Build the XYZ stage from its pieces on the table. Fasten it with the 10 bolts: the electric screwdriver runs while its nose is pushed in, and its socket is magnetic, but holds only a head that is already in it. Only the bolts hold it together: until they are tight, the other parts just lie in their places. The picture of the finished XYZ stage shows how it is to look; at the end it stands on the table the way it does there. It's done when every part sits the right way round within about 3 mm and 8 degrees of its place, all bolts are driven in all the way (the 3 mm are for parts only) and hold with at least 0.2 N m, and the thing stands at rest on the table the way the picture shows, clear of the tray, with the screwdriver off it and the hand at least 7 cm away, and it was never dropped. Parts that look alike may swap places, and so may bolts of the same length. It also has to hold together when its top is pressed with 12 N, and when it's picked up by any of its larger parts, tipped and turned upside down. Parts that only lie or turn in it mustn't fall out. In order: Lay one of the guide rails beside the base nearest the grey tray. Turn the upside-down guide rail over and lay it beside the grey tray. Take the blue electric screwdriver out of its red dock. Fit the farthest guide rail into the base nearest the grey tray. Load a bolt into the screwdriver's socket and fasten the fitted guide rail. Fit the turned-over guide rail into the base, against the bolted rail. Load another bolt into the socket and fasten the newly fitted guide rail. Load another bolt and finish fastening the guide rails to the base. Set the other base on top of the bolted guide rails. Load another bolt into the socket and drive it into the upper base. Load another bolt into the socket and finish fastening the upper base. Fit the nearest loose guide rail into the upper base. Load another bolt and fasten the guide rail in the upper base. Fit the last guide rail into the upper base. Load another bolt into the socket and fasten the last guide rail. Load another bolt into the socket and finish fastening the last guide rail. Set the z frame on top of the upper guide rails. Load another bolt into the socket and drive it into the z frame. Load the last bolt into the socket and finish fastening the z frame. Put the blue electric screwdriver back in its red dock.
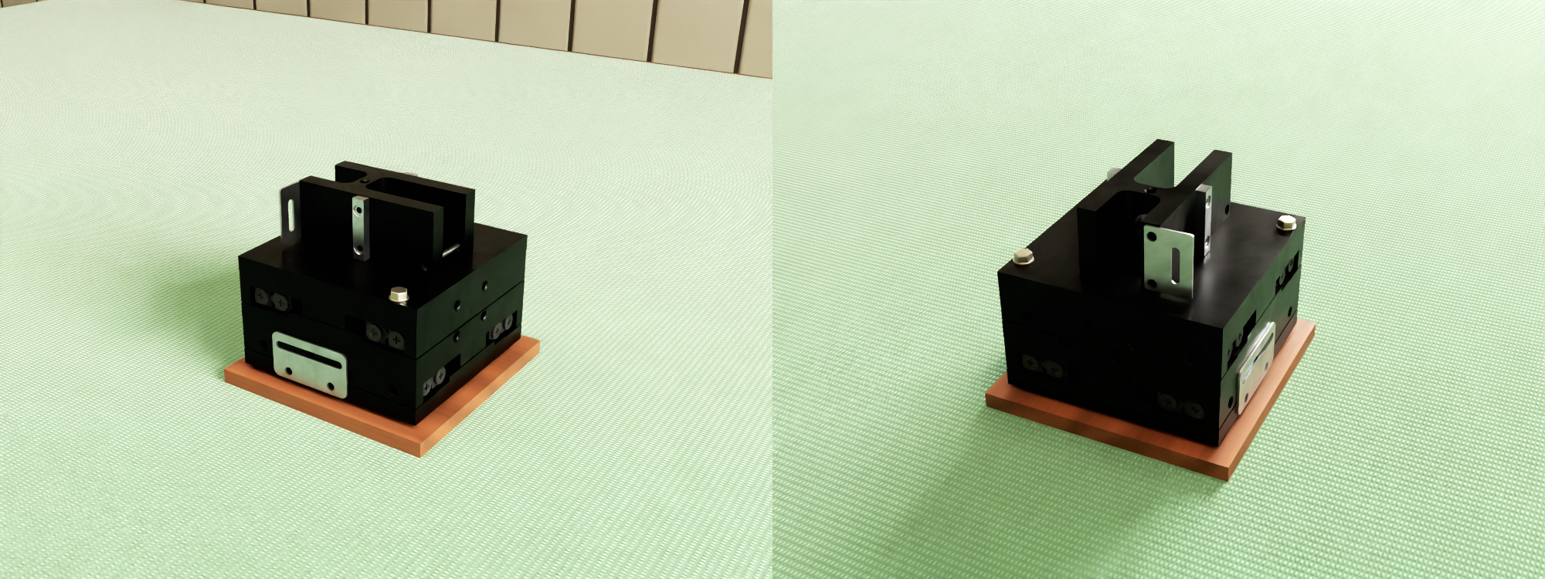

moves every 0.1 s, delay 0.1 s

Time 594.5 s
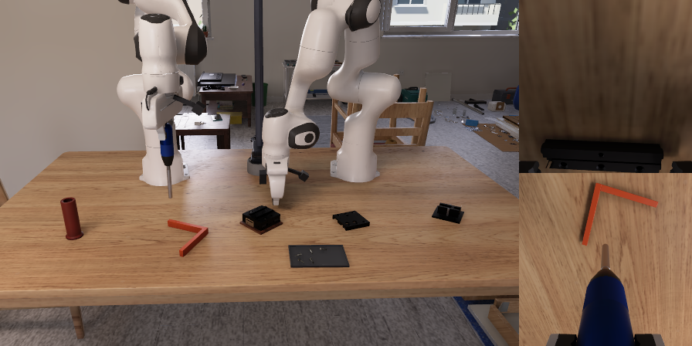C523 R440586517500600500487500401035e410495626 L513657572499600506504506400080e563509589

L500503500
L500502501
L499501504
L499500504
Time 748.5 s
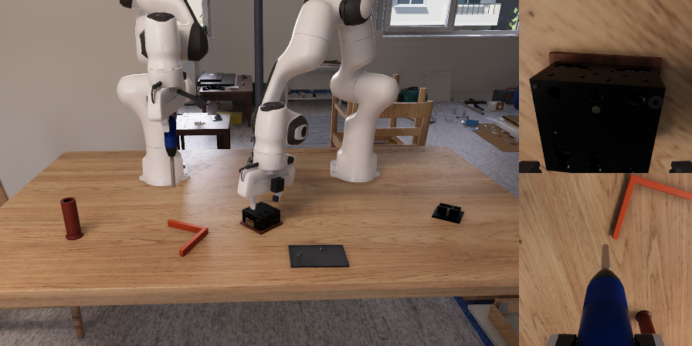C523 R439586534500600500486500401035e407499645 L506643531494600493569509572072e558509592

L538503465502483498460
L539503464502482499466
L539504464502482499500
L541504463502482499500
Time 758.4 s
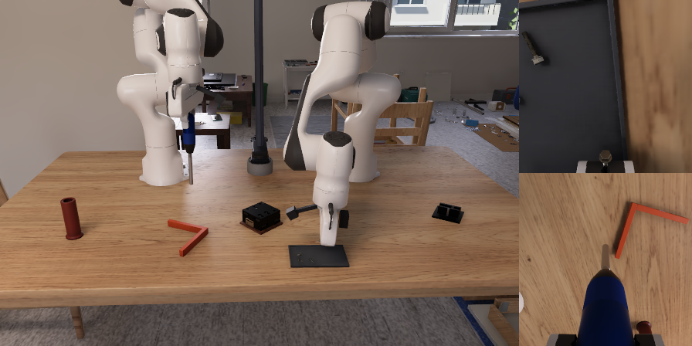C523 R454583534500600500486500401035e408498641 L543653497492600500511501599002e564519573

R554490501500499499500 L483483529503497531500
R554490501 L481483531504497534500e538488505
R554490501 L481483531504497536500
R554491501500500498500 L479481531503497537500
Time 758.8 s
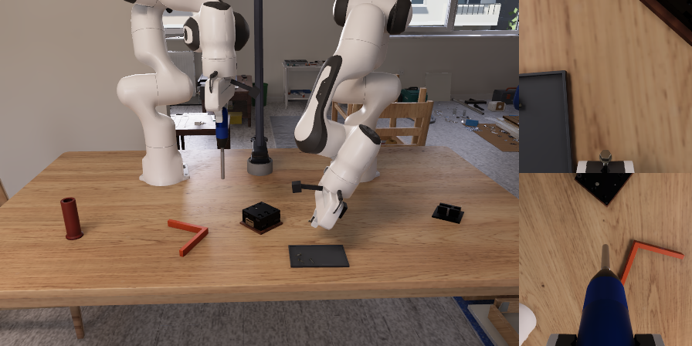C523 R477579535500600500486500401035e412496632 L536646510450587502507501600002e580512575

R555491500 L480481531503496537500
R555491500 L481480531502497536500
R554491500 L483480532501497536500
R552491500499499499500 L483479531501497536500
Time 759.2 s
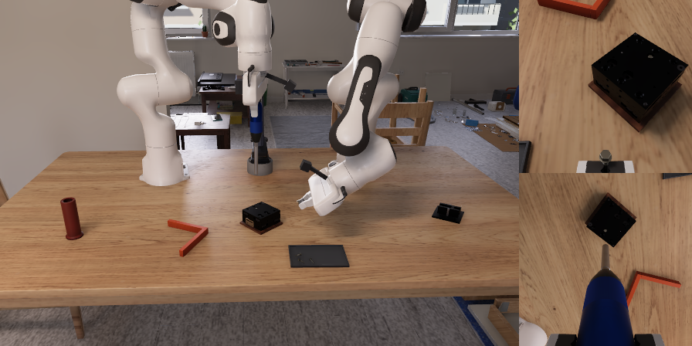C523 R501576535501600500486501401035e418495621 L527638523414550500501502600002e591510577

R546494499 L486482527501497532500
R539498499500500498500 L489486522501498526500
R525505499 L494491514501499517500
R512510500 L498496506
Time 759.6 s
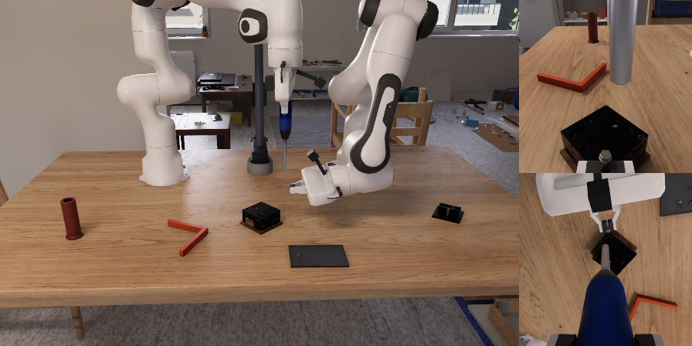C523 R520574535503600500486500401035e425496609 L522631534401512497497501600002e598514573

R503511499 L499499502500500503500
R500508499
R499504500
hold
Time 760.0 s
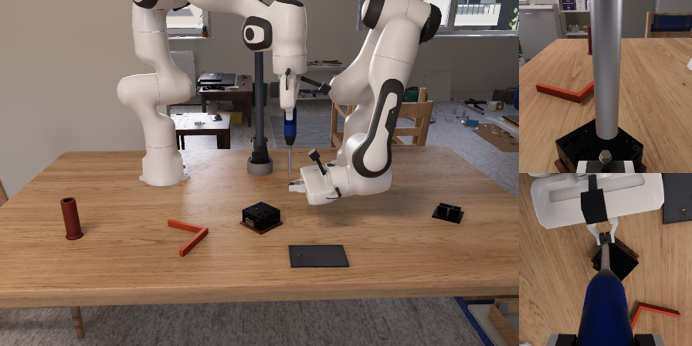C523 R521578535503600500486500401035e427497606 L521630535400508496496501600002e600515572

hold
hold
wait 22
R500501500
R500504500
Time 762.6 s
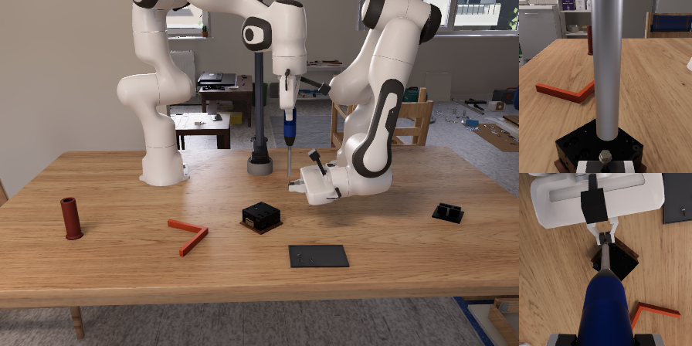C523 R521579535503600500486500401035e427497606 L521630535400508496496501600002e600515571

R500506500
R500505500
R500504500
R500503500
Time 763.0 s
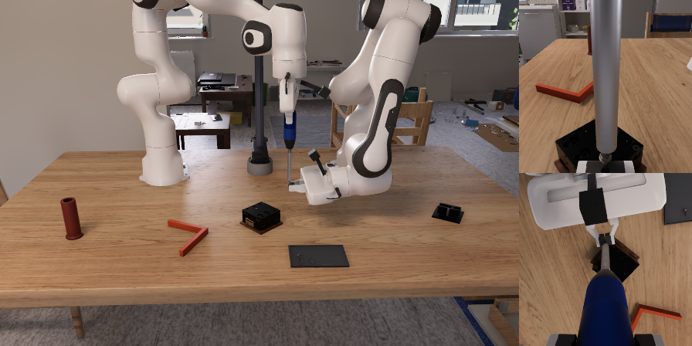C523 R521581535503600500486500401035e427497605 L521630535400508496496501600002e600515571

R500503500
R501502500
R500501500
R499501500 L500499500
